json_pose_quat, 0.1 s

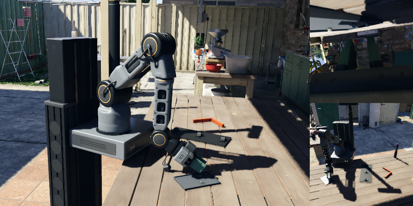R 464 -11 48, 80 25 -54, -31 95 -2, 24. Base. Camera 817 -1078 571, -45 86 -25, 88 47 3
{"arm": {"position": [0.464, -0.011, 0.048], "rotation": [0.475, -0.141, 0.866, 0.065], "gripper": 0.024}, "base": [0.000, 0.000, 0.000]}

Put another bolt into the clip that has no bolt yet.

{"arm": {"position": [0.463, -0.013, 0.038], "rotation": [0.473, -0.122, 0.870, 0.067]}}
